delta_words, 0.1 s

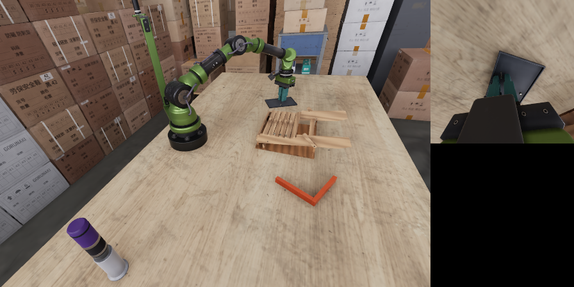R 324 489 1019, -3 100 -2, 53 0 -85, 12. Camera 504, -6 60 80, 100 10 0

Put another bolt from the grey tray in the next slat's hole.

R down 1 close 12
